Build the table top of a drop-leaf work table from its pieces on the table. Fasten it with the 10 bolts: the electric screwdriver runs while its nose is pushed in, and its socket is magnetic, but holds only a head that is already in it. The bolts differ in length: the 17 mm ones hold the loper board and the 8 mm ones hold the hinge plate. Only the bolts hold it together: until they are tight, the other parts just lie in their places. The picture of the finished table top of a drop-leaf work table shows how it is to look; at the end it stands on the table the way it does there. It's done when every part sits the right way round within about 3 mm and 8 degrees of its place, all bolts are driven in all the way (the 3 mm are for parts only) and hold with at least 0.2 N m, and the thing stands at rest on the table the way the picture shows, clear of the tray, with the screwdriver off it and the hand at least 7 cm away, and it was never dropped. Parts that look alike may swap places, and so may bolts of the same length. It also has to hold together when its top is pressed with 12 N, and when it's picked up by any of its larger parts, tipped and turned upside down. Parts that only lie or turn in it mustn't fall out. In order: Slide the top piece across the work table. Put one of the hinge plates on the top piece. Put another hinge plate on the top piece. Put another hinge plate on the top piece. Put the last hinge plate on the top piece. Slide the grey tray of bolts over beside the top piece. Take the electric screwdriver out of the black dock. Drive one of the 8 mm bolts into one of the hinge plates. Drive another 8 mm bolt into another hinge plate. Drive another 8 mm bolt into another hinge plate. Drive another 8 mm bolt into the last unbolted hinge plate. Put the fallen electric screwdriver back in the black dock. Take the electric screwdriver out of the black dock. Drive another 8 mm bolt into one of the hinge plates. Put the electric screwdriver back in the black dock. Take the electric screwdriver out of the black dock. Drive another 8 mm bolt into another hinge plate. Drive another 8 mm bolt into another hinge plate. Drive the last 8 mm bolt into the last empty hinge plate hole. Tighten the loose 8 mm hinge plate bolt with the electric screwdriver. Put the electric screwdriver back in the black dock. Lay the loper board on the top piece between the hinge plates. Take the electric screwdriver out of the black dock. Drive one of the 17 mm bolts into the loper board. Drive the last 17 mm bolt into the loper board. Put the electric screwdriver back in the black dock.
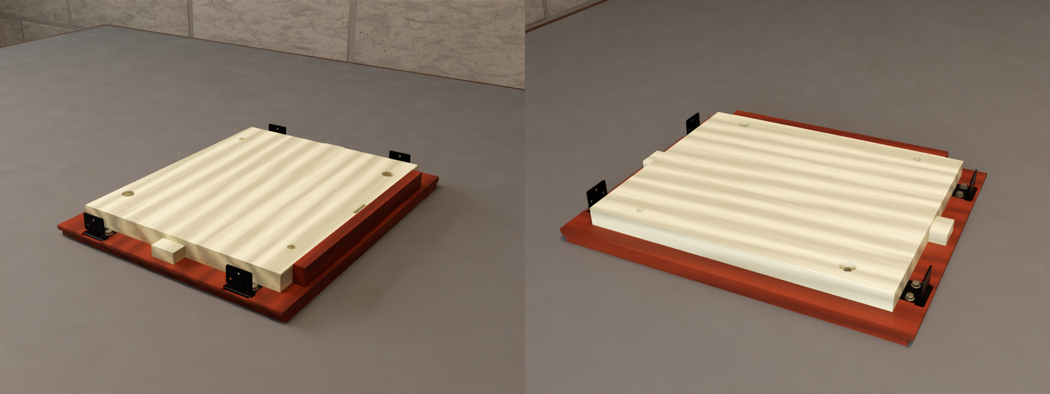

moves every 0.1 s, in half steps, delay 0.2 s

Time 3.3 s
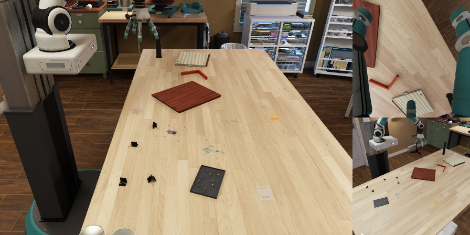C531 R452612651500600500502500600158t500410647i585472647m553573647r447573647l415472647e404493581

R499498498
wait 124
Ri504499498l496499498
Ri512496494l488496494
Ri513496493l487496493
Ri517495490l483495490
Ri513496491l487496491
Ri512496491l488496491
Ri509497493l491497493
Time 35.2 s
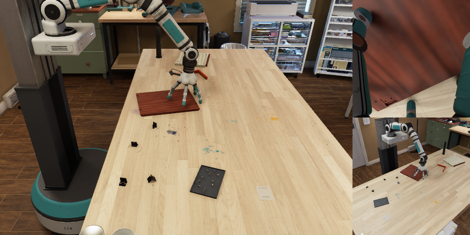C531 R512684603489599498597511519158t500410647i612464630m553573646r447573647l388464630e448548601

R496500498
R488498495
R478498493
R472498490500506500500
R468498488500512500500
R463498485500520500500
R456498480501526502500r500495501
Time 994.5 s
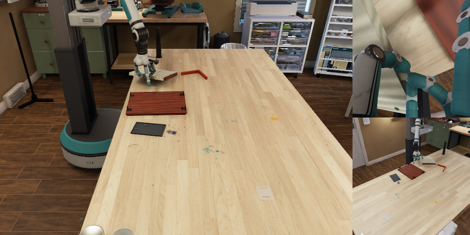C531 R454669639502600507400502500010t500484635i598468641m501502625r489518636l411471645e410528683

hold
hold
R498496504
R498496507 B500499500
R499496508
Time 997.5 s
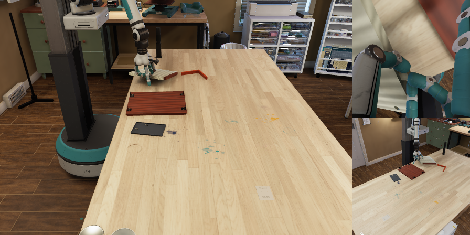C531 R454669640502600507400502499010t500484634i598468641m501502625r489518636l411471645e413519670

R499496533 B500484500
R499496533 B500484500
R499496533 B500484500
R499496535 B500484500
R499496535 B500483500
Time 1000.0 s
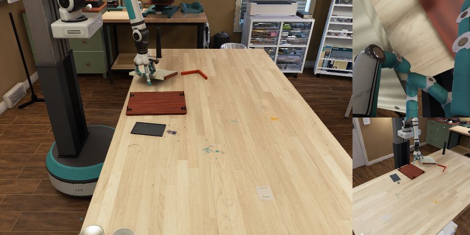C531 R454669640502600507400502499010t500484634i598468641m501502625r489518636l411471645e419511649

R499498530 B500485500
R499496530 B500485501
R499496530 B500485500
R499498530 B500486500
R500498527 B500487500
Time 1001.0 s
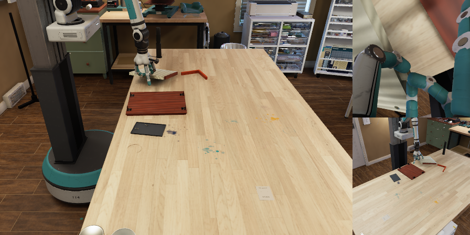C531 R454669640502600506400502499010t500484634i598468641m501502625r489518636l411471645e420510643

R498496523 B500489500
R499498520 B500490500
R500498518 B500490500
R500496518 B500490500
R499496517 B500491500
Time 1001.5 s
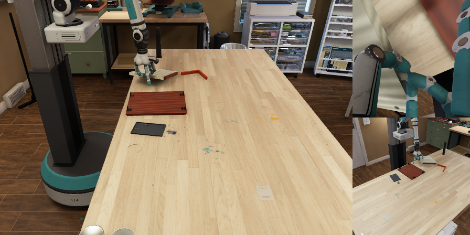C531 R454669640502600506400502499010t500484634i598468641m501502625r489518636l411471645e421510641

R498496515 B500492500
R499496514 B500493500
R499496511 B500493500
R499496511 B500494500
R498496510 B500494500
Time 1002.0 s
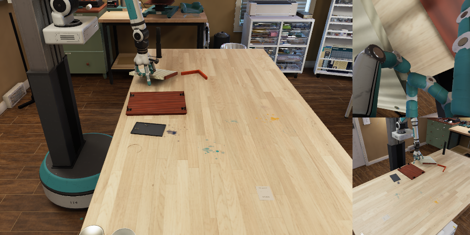C531 R454669640502600506400502499010t500484634i598468641m501502625r489518636l411471645e421510639

R498496510 B500495500
R498498507 B500496500
R500498506 B500496500
R500496506
R498496504 B500498500
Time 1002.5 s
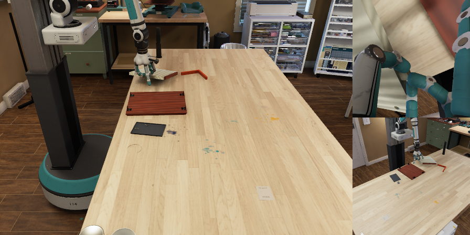C531 R454669640502600506400502499010t500484634i598468641m501502625r489518636l411471645e421510638

B500498500
hold
R498496494
R496496495 B500499500
R496496501 B501497500
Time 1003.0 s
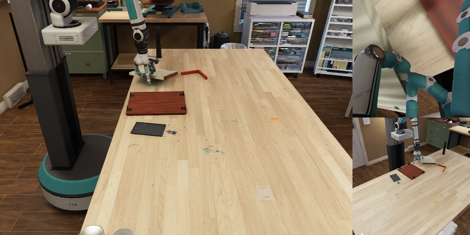C531 R454669640502600507400502499010t500484634i598468641m501502625r489518636l411471645e421510638

R494496508 B502495500
R494498511 B503493500
R493498514 B503491500
R492496518 B503490500
R489496520 B504489500
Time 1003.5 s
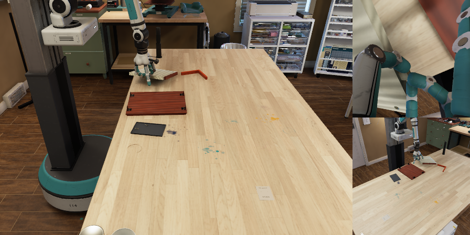C531 R454669640502600506400502499010t500484634i598468641m501502625r489518636l411471645e422509637

R488496523 B505487500
R490496525 B505486500
R488496526 B505486500
R487496527 B505486500
R488496529r508479484 B505485500
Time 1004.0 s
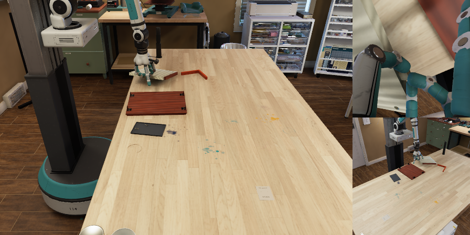C531 R454669640502600506400502499010t500484634i598468641m501502625r489518636l411471645e423509635

R490496528t500514488 B506485500
R490496528 B506485500
R488496526 B505486500
R490496525 B505487500
R488496523 B504488500
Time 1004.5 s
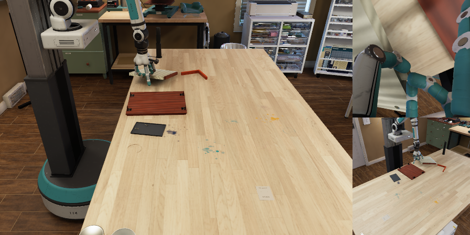C531 R454669639502600506400502499010t500484634i598468641m501502625r489518636l411471645e425508632

R492498521 B504489500
R492498518 B504490500
R493496514 B503491500
R494496511 B502493500
R492496507 B502496500
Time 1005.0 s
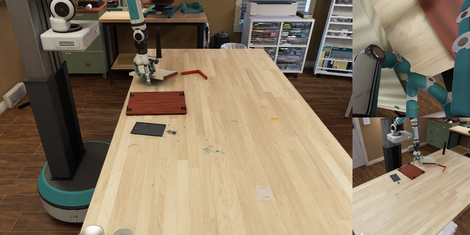C531 R454669639502600506400502499010t500484634i598468641m501502625r489518636l411471645e426508630

B501498500
hold
R499496498
hold
hold
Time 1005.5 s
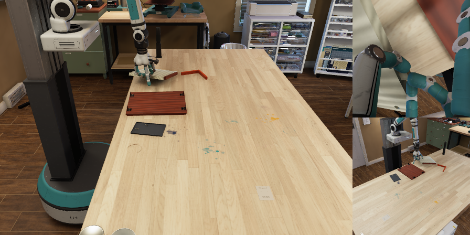C531 R454669639502600506400502499010t500484634i598468641m501502625r489518636l411471645e427508629

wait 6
R499494498
Rr508479483
hold
hold
hold
hold
R498498494
R503498479500496500500
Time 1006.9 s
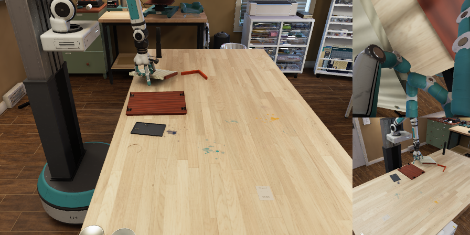C531 R454668639502600506400502499010t500484634i598468641m501502625r489518636l411471645e426508629

R510500462500492500500
R516498446500488500500
R519496436500486500500
R520496432500486500500
R520496432500486500500
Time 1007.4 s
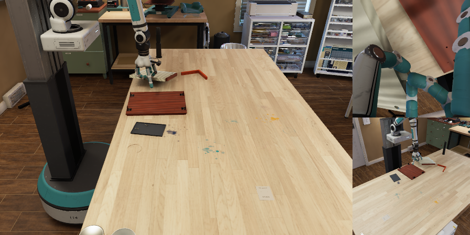C531 R457669631501600506400502492010t500484634i598468641m501502625r489518636l411471645e428508624

R519496433500488500500
R520498435502488499500
R519498433500488500500
R519498430499490498500
R519496430500490500500
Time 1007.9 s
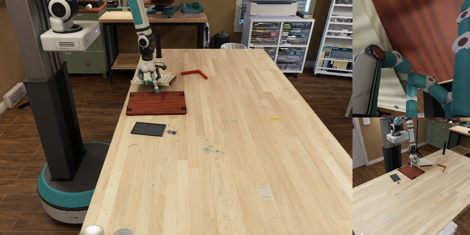C531 R463669613501600508402502480010t500484634i598468641m501502625r488518636l411471645e430510612

R519496430500490500500
R519496430499492498500
R517496432499492498500
R516496433500492500500
R516496430500494500500
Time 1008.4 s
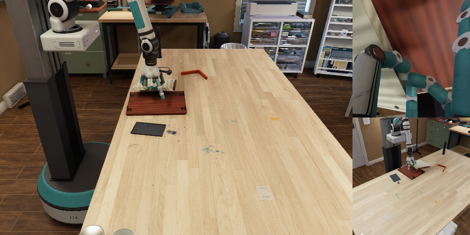C531 R469669594500600507404502471010t500484634i598468641m501502625r488518636l411471645e430512600

R512496429500496500500
R508498430
R503498431
R499496432
R498496430
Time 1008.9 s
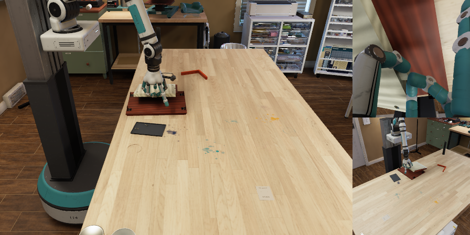C531 R472669575499600508406502467010t500484634i598468641m501502625r488518636l411471645e429516589

R496496432
R496496432
R495496430499502498500r509480483
R495496430
R495496430500502500500
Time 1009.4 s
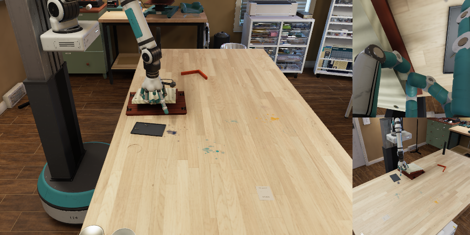C531 R472669557500600508406502467010t500484634i598468641m501502625r488517636l411471645e427519580

R496496432
R499496432
R506494434497498500500
R513496436498496501500
R527496442500490500500
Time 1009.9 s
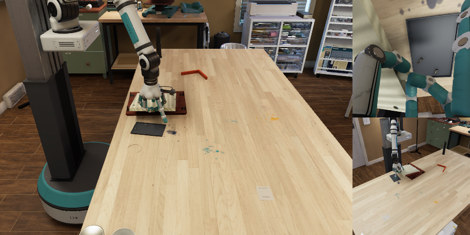C531 R471669539500600508405502468010t500484634i598468641m501502625r488517636l411471645e424523570

R543496452499484498500
R556496473499478498500
R563496493500474500500
R566496509500472500500
R563496517499474498500
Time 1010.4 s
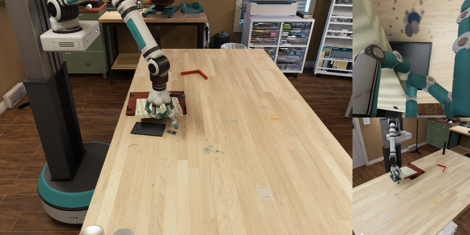C531 R483669525499600507411502455010t500484634i598468641m501502625r488517636l411471645e426533565

R548496519499480498500
R532496515500486500500
R515496508502492499500r510481484
hold
hold
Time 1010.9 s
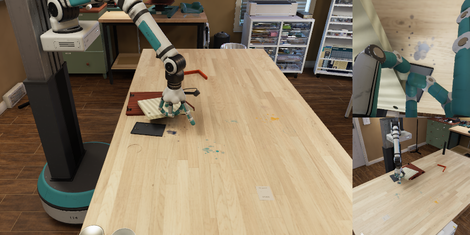C531 R496669528497600507421502438010t500484634i598468641m501502625r488517636l411471645e433541568

hold
hold
hold
hold
hold
hold
hold
hold
Rr511481484
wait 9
Rr511482484
hold
hold
hold
hold
hold
hold
Rr512482484
hold
hold
hold
hold
Rt499514488
Rt499514488
Rt499514488
hold
hold
hold
Rt499513488
Rt499513488
Rt499514488
Rt499514488
Rt499513488
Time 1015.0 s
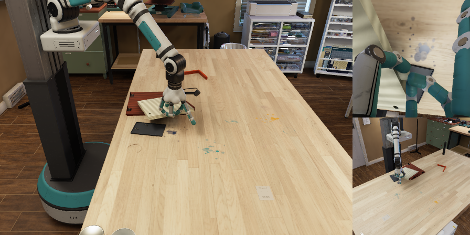C531 R496669529497600507421502438010t500485634i598468641m501502625r488517636l411471645e433541568

Rt499513488
Rt499513488
Rt499513488
Rt499513488
Rt499513488
Rt499513488
Rt499513488r513482483
Rt499513488
Rt499513488
Rt499513488
Rt499513488
Rt499513488
Rt499513488
Rt499513489
Rt499513489
Rt499513489
Rt499513489
Rt499513489
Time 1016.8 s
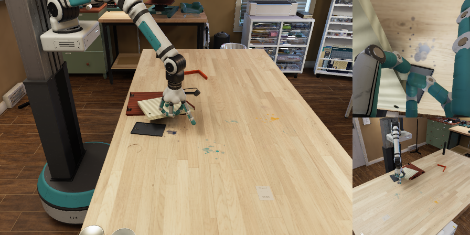C531 R496669529497600507421502438010t500485634i598468641m501502625r488518636l411471645e433541568

Rt499513489
Rt499513489
Rt499513489
Rt499513489
Rt499513489
Rt499513489
Rt499513489
R498496504t499513489
R498496507t499513489 B500498500
R499496511t499513489r513482483 B500496500
R499496514t499513489 B500494500
R499496517t499513489 B500492500
R497496521t499513489 B500490500
R498496523t499513489 B500489500
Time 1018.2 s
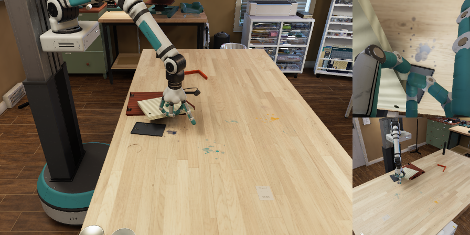C531 R496669529497600507421502438010t500485634i598468641m501502625r488518636l411471645e433540568

R498496525t499513489 B500488500
R498496528500498500500t499513489 B500486500
R498496531t499513489 B500485500
R499496533t499513489 B500485499
R499496533t499513489 B500484499
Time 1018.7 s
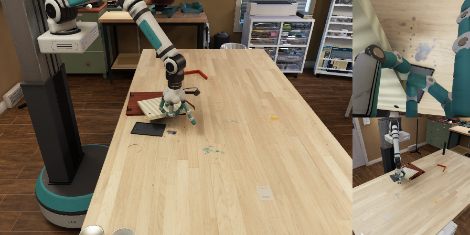C531 R496669529497600507422502438010t500485634i598468641m501502625r488518636l411471645e434538564

R499496533t499513489r514483483 B500484500
R499496533t499513489 B501484500
R499496533t499513489 B501484500
R499496530t499513489 B500485500
R498496528t499513489 B500486500
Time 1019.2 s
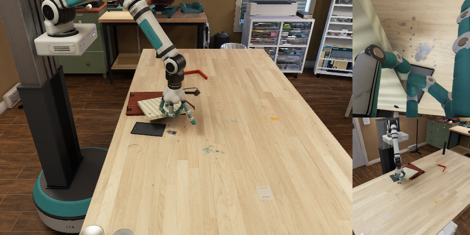C531 R496669529497600507421502438010t500485634i598468641m501502625r489518636l411471645e435535560

R498494528t499513489 B500487499
R500496524t499513489 B500488500
R500496521t499512489r513482482 B500490500
R499496517t499512489 B500491500
R499496514t499513490 B500493500
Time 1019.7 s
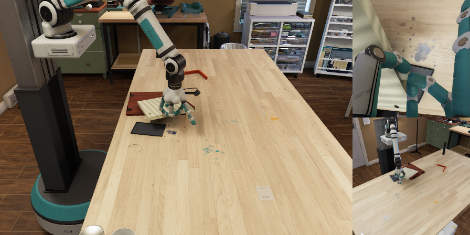C531 R496669529497600507421502438010t500485634i598468641m501502625r489518636l411471645e435532556

R498496510t499513490 B500495500
R498494507t499512489 B500497500
Rt499513489
Rt499513489
Rt499513489
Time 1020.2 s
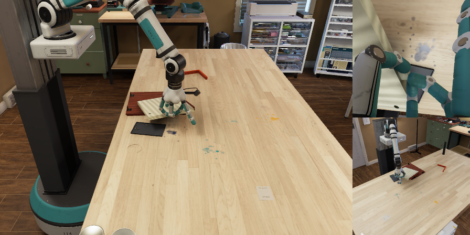C531 R496669529497600507421502438010t500485634i598468641m501502625r489518636l411471645e435531554

Rt499512489
Rt499512489
Rt499512489
Rt499512489
Rt499512489
Rt499512489
Rt499512489
R498494501500500500500t499512489
Rt499512489
Rt499512490
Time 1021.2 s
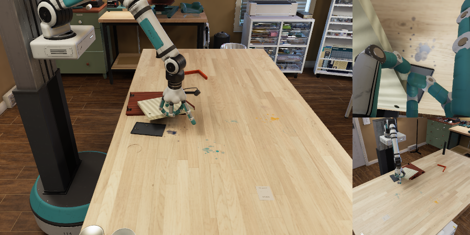C531 R496669529497600507421502438010t500485634i598468641m501502625r489518636l411471645e435531554

Rt499512490
Rt499512490
Rt499512490r512481482
Rt499512490
Rt499512490
Rt499512490
Rt499512490
Rt499512490
Rt499512490
Rt499512490
Rt499512490
Rt499512490
Rt499512490
Rt499512490
Rt499512490
Rt499512490
Rt499512490
Rt499512490
Rt499512490
Rt499512490
Rt499512490
Rt499512490
Rt499512490
Rt499512490
Rt499512490
Rt499512490
Rt499512490
Rt499512490
Rt499512490
Rt499512490
Rt499512490
Rt499512490
Rt499512490
Rt499512490
Rt499512490
Rt499512490
Rt499512490
Rt499512490
Rt499512490
Rt499512490
Rt499512490
Rt499512490
Rt499512490
Rt499512490
Rt499512490r512480481
Rt499512490
Rt499512490
Rt499512490
Rt499512490
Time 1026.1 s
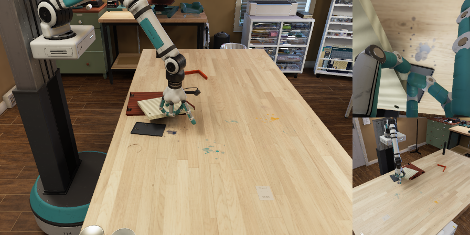C531 R496669529497600507421502438010t500485634i598468641m501502625r489518636l411471645e435531554

Rt499512490
Rt499512490
Rt499512490
Rt499512490
Rt499512490
Rt499512490
Rt499512490
Rt499512490
Rt499512490
Rt499512490
Rt499512490
Rt499512490
Rt499512490
Rt499512490
Rt499512490
Rt499512490
Rt499512490
Rt499512490
Rt499512490
Rt499512490
Rt499512490
Rt499512490
Rt499512490
Rt499512490
Rt499512490
Rt499512490
Rt499512490
Rt499512490
Rt499512490
Rt499512490
Rt499512490
Rt499512490
Rt499512490
Rt499512490
Rt499512490
Rt499512490
R506494500500496500500t499511491m501501500r510481483
R523488502500490500500t499510492m501501501r510482484
R541484504500484500500t499510492
R555480505500478500500t499509492m501501501
R559480507500476500500t499509493m501501501r509483485
R560484514502476499500t499509493
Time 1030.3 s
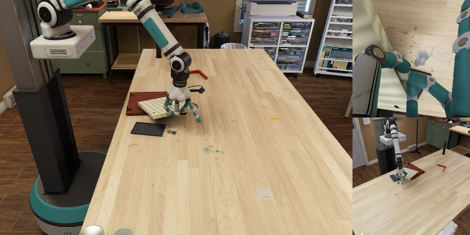C531 R503667530496600507427502432011t500485634i598468641m502503626r489518636l411471645e437533555

R558490524500474497500t499509493
R555494532499474498500t499509493
R551496538500474500500
R548498543500474500500t499509493
R545498546500474500500t499509493
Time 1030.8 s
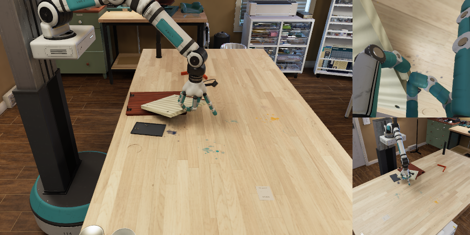C531 R519665535495600506445502416012t500484635i598468641m503504627r489518635l411471645e442543559

R541496550500472500500t499509493
R538496552502472499500t499509493m501501501
R533496556502474499500t499509493
R530496559500474500500t499509493
R527496561499474498500t499509493
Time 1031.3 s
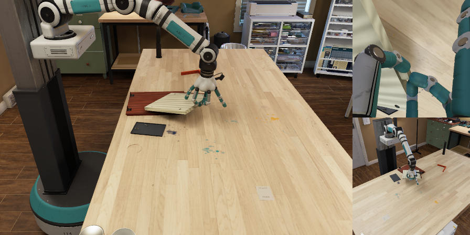C531 R531665548494600505468502405012t500484635i598468641m503504627r489518635l411471645e447553567

R523498562500474500500t499509493
R519496561500474500500t499509493
R514498562502474499500t499509493
R511496565502474499500r508483486
R507498566500474500500
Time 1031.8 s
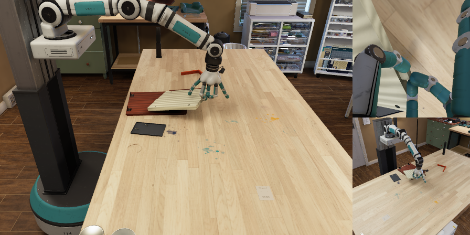C531 R539665565493600503492502400012t500484635i598468641m504505627r490518635l411471645e450560576

R507498566500474500500
R506502564500474500500
R504506563500474500500t499510492
R501510562500476500500
R501510562502476499500
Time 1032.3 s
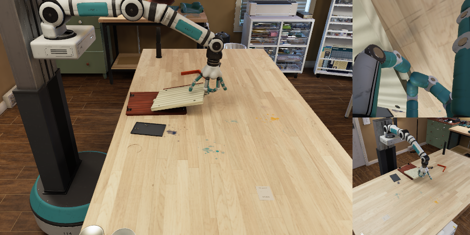C531 R541666583492600501517502401012t500484635i598468641m504505627r490518635l411471645e451563585

R500508555502476499500
R500504543500482500500
R498500525500490500500
R496498511
R497496500500498500500
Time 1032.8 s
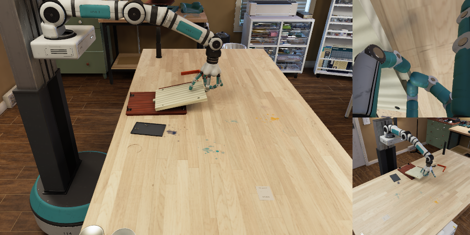C531 R542669598492600499536502407012t500484635i598468641m504505627r490518635l411471645e452569593

hold
hold
R496494498
Rr507483487
hold
